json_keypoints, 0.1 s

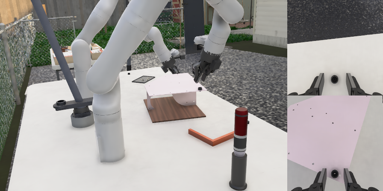R 493 -176 186, -9 47 -88, 98 18 0, 32. L 597 266 58, 50 -7 -87, -13 -99 1, 40. Camera -79 -1207 510, 28 91 -32, 95 -31 -6
{"right": {"points": [504.4, -232.9, 290.8, 468.0, -180.6, 185.8, 518.9, -171.1, 185.7]}, "left": {"points": [537.3, 274.4, 161.8, 592.9, 236.0, 58.2, 600.7, 296.0, 57.8]}}

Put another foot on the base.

{"left": {"points": [536.0, 276.4, 144.7, 591.8, 238.0, 41.2, 599.6, 297.9, 40.8]}}
